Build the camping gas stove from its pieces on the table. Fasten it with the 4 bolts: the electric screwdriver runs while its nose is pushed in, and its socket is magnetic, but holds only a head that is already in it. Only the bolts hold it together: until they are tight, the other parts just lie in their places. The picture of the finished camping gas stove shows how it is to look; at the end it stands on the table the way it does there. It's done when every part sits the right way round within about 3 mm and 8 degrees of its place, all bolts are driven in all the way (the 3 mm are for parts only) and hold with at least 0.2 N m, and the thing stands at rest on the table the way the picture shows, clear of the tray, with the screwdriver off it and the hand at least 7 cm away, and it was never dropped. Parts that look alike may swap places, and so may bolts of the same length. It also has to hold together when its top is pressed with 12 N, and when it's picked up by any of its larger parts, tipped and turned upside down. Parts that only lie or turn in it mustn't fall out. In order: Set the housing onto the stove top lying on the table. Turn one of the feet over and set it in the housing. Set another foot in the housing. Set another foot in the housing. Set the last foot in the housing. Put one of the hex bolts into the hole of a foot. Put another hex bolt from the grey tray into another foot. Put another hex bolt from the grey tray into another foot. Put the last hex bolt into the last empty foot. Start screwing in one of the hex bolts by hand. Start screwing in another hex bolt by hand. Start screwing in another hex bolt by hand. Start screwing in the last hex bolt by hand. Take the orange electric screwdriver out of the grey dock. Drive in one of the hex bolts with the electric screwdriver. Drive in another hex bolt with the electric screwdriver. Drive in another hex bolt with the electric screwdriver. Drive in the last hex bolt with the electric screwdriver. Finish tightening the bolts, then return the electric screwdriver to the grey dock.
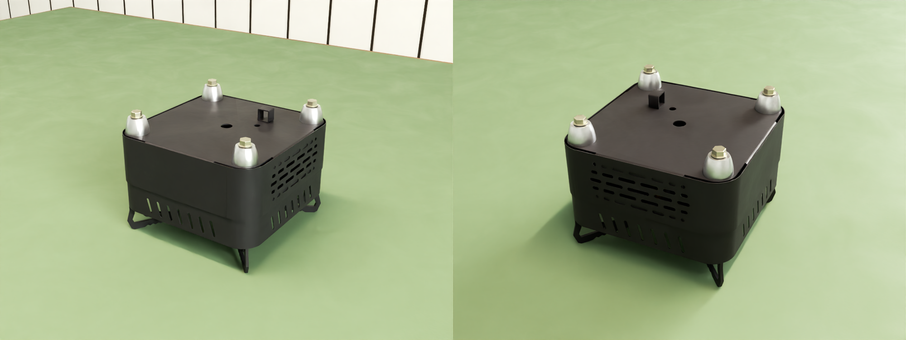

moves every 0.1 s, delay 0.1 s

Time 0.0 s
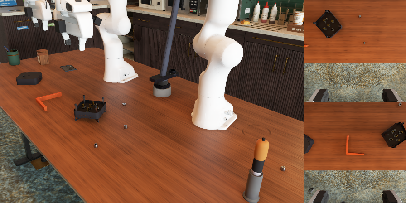C525 R375558563500600501568500426080e449486656 L435558478500600500568500426080e548488514

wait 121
R498502502 L502503500
R494505506 L507508502
R488511513500501500460 L512514502500502500500
R480518519500503500460 L516517501500506501500
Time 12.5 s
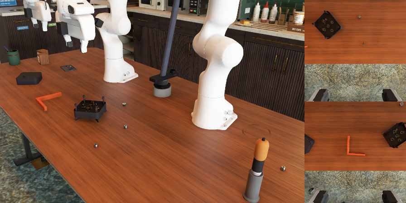C525 R372561565500600501567500426080e448486656 L438561478500600500567500426080e550487515

R474525525500505500460 L518520500501511502500
R470529530500508500460 L517521501501515503500
R469531532500509500468 L517521502500518503500
R469532532500510501500 L517522502500518503500
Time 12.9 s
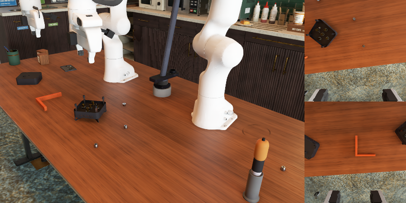C525 R360573577501600501559500419030e445486654 L445570479497600501549503413080e556486517

R470532531500510501500 L518522502500518503500
R471531531500510500500 L518522502500518503500
R471529531500510500500 L517521503500518503500
R471529530500510501500 L516521502500517503500
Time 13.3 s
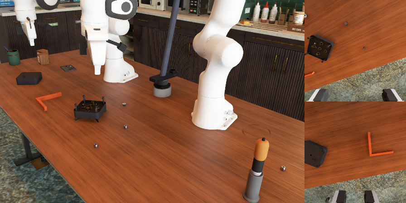C525 R347586591502600500546500411026e438486650 L453579480493600503523505403080e561486518

R471529530500510501500 L516521502499517503500
R471530531500511501500 L517521502499518503500
R471531531500511501500 L517521503499518503500
R471532531500510501500 L517521503499517503500
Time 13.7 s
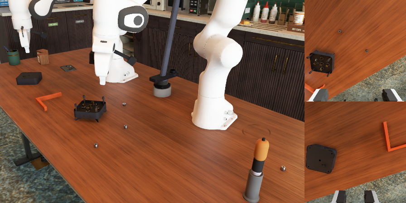C525 R335599604501600500532500405026e427487646 L460589481489599504495504400080e564486518

R471531531500510501500 L517520503499517503500
R473530530500510501500 L517521502499517504500
R474532530500510501500 L517520502499516504500
R474535527500510500500 L517519502499513502500
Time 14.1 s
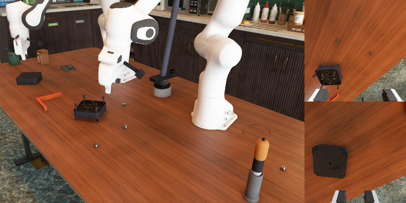C525 R324611616501600500519500402026e418490642 L466597482485599506472502404080e567486518

R476534524500508500500 L514517501499509501500
R480528519500505501500 L511514501
R486521514500503501500 L507509501
R492515508
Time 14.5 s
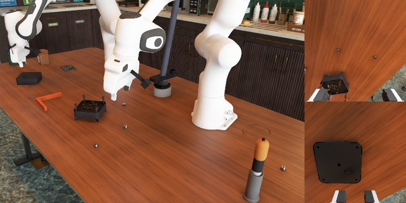C525 R315624625501600500509500400026e404497638 L472603483485599507461500408080e567486517

R497509503
R499503501 L500500500500500500500
R500501500
hold
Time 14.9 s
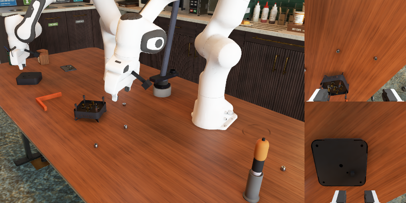C525 R314627627501600500508500400026e400499637 L472604483484599507462500408080e567486517

hold
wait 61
R499503501
R498507501500500501500
R498513502
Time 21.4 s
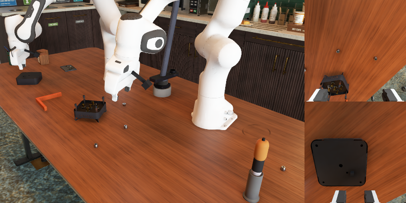C525 R313628627501600500508500400026e399500636 L472604483484599507462500408080e567486517

R498517503
R498518503
R498516502
R499513501
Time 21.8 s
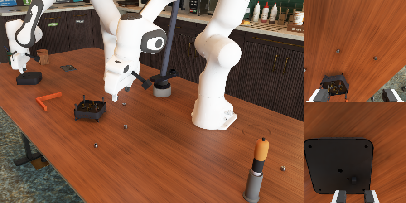C525 R313635628500600500508500400026e394504635 L472604483484599507462500408080e567486517

R499510501
R500507500
R500505500
R501505500
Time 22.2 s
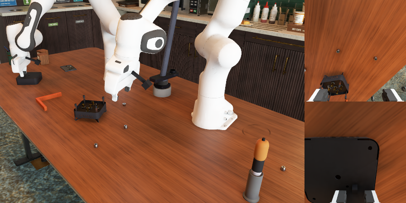C525 R312639628500600500508500400026e392506635 L472604483484599507462500408080e567486517

hold
R500503500
R500502501
hold
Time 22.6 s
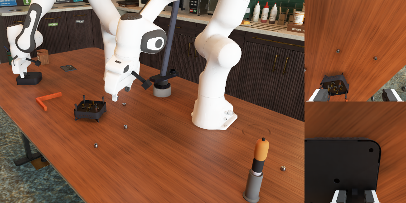C525 R312640628500600500508500400026e391506634 L472604483484599507462500408080e567486517

hold
R500500499500500500494
hold
hold
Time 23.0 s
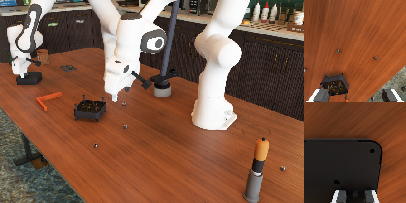C525 R313641628500600500508500400025e391506634 L472604483484599507462500408080e567486517

R500500500500500500494
hold
R500500500500500500495
hold
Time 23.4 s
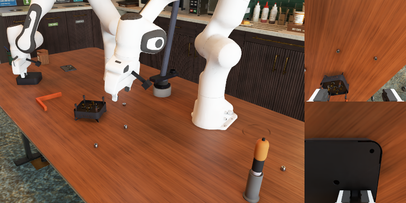C525 R313641628500600500508500400009e391506634 L472604483484599507462500408080e567486517

R500500500500500500497
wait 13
R500499500
R501493500
R503486497
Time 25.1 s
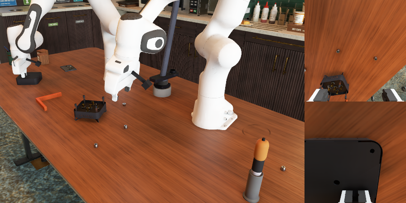C525 R313641628500600500508500400008e392506635 L472604483484599507462500408080e567486517

R510477490500498500500
R520472482500496500500
R527472474500493500500
R533476469500490499500
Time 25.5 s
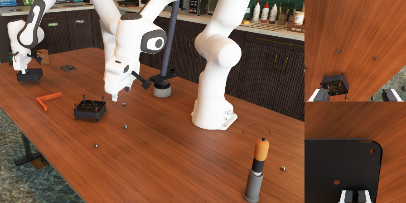C525 R319631623499600499512499401008e402498636 L472604483484599507462500408080e567486517

R537481468500488499500
R538484469500488499500
R538488468500488499500
R536490467499487499500
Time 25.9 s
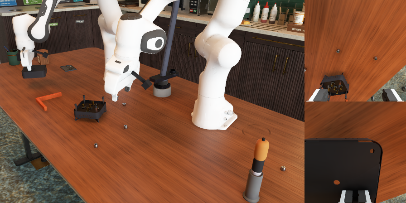C525 R333624611500600499527499404008e412493637 L472604483484599507462500408080e567486517

R537492467499487499500
R538493468499487499500
R539493468500487499500
R538493468500488499500
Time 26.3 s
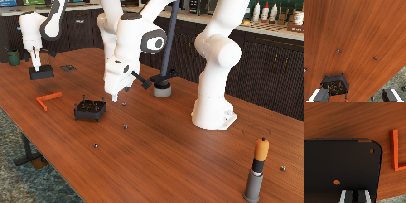C525 R351620596501600498547498412008e424489639 L472604483484599507462500408080e567486517

R538492467499488499500
R538492467499487499500
R538493467499487500500
R538494467499488500500
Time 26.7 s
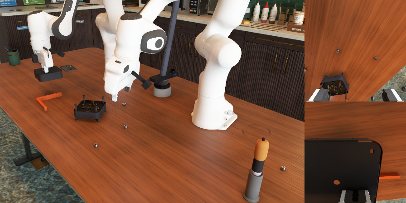C525 R365617583502600498561497421008e430488640 L472604483484599507462500408080e567486517

R539495467499488499500
R539496467499487499500
R539497467499487500500
R539496467499487500500
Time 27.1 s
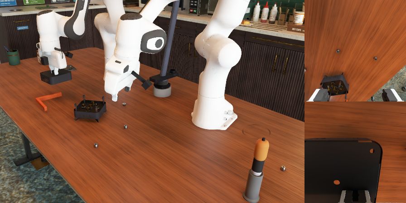C525 R384615567502600496576496435008e435487639 L472604483485599507462500408080e567486517

R539496467499487500500
R538496467499488500500
R538495468499488500500
R538495468499487499500
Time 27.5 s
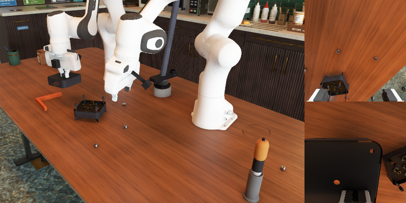C525 R399614555503600496586496449008e437487637 L472604483485599507462500408080e567486517

R539496467499487499500
R540497467499488500500
R541497467499488501500
R540497467499488500500
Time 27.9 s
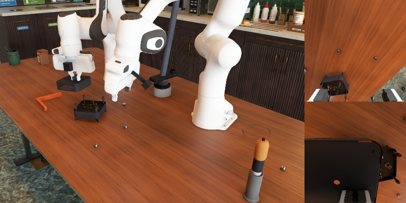C525 R416612541504600495594495466008e438488631 L472604483484599507462500408080e567486517

R538498469499489500500
R534500472499491500500
R524508479499495500500
R513516487499498499500
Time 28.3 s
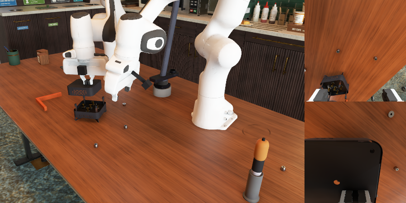C525 R434612526504600495598495483008e437492622 L472604483484599507462500408080e567486517

R506521495499499499500
R501521498
R499518500
R498513500
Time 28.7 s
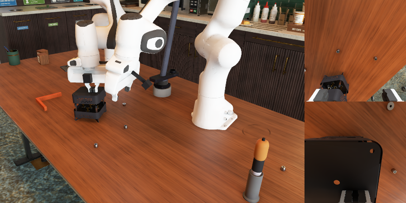C525 R437620524505600494599495484008e435494616 L472604483484599507462500408080e567486517

R499508500
R500505500
hold
R500500500
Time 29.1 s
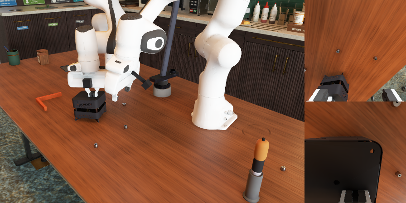C525 R436624524505600494599494484008e433496613 L472604483484599507462500408080e567486517

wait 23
R499501500
R499502501
R499502502
R499501501
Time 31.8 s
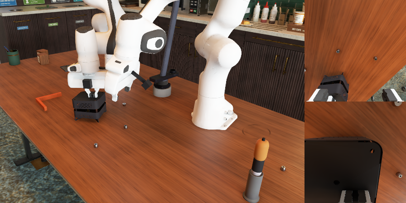C525 R436625524505600494599494484008e433496612 L472604483484599507462500408080e567486517

R499502500
R499503500501500500500
R500503501
R500502501
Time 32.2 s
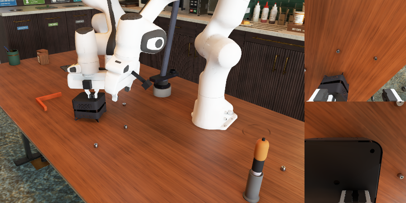C525 R436626524505600495599494484008e433497612 L472604483484599507462500408080e567486517

R501501500
R500501500
R500500499
R501500499
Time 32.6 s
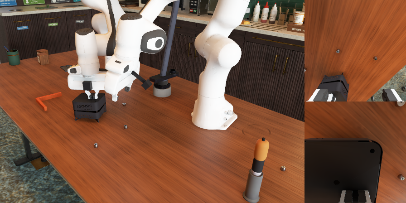C525 R436627524505600495599494484008e432497611 L472604483484599507462500408080e567486517

R501500498
R501500499
R501500499500500501500
R501500498
